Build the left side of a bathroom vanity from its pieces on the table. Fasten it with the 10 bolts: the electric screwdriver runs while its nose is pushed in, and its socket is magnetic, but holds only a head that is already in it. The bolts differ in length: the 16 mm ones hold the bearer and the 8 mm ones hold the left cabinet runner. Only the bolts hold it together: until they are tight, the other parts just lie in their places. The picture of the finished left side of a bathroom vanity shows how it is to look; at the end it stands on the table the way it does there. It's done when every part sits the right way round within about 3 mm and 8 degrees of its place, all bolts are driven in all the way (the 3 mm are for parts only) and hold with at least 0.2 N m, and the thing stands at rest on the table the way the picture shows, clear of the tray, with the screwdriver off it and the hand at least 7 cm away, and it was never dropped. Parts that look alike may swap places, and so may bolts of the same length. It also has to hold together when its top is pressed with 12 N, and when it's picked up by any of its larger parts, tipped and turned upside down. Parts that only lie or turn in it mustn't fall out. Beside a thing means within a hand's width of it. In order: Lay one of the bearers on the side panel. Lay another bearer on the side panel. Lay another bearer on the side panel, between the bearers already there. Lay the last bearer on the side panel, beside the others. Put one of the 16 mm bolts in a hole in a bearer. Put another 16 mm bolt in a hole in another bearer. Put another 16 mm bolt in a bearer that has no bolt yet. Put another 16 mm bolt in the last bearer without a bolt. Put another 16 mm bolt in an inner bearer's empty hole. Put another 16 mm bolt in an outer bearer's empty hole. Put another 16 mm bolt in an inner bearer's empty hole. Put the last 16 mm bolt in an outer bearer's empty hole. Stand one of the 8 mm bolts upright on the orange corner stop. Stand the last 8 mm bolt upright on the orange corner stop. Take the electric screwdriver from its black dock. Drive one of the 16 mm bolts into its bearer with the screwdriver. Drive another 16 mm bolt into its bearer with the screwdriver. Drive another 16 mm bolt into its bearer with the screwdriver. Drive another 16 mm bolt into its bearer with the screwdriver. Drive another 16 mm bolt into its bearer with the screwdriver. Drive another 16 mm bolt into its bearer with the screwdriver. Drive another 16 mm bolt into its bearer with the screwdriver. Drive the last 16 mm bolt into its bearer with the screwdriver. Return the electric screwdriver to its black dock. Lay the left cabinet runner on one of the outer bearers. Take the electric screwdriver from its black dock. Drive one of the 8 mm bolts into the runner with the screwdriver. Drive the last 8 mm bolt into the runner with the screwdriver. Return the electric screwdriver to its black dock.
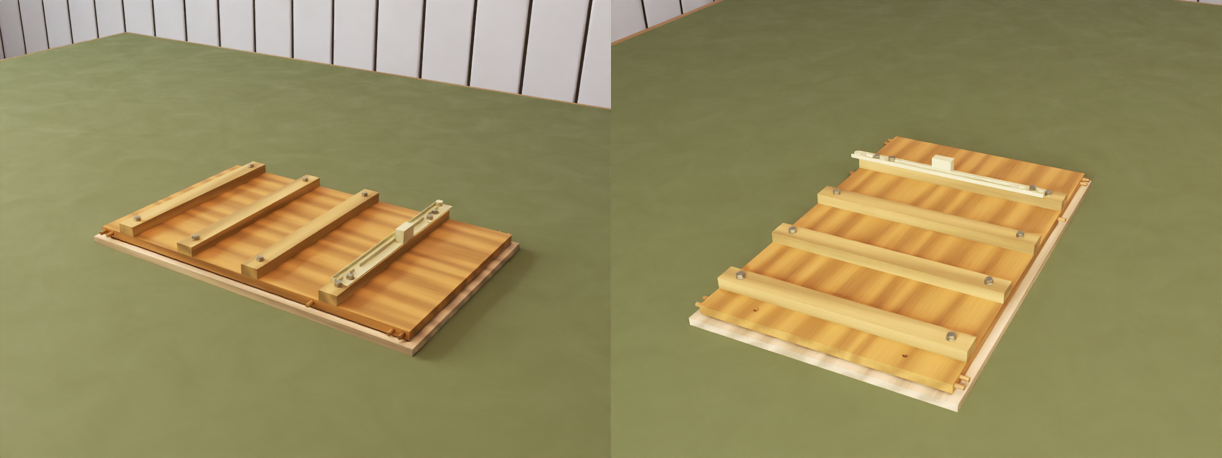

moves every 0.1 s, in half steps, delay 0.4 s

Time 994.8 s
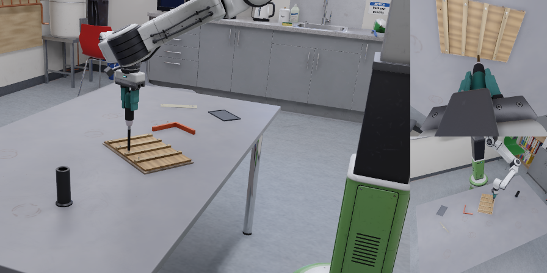C521 R437634649500600501583500444030e448564568

R502510499
R502510499
hold
hold
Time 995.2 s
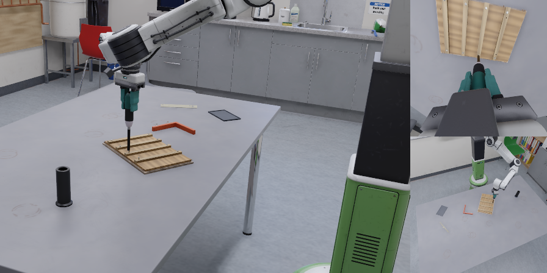C521 R437634649500600501583501444030e448565567

R500506500
hold
hold
hold
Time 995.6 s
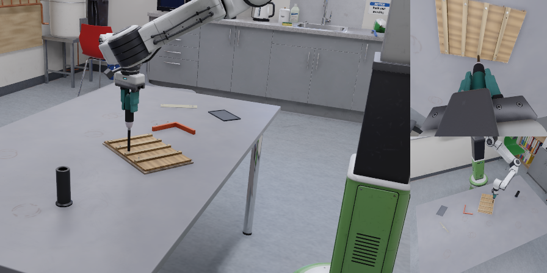C521 R437635649500600501583501444030e448565567

R500508500
hold
R501506502
R503506500
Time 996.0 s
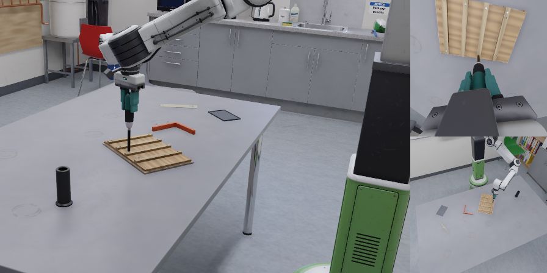C521 R437635649500600501583500444030e448565568

hold
R502508499
R500508500
hold
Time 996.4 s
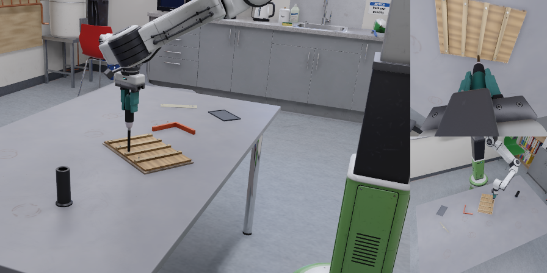C521 R437635649500600501583500444030e448565568

hold
hold
hold
hold
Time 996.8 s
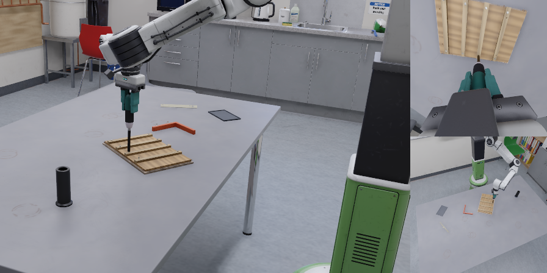C521 R437636649500600501583500444030e448565568

hold
hold
R500508500
hold
